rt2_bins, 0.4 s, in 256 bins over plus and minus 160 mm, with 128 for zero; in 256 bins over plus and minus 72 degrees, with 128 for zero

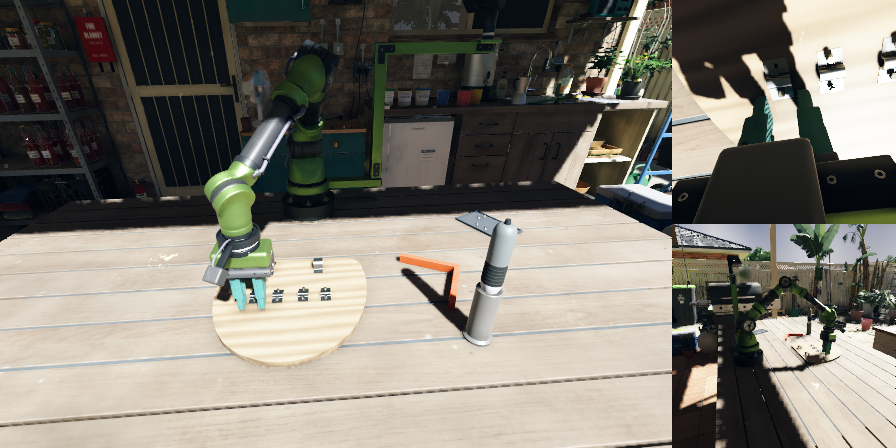R 449 -104 28, -5 0 -100, 3 100 0, 26. Camera 906 29 422, -88 5 -47, 7 100 -2

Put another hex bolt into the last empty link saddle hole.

0 131 135 145 128 124 128 184
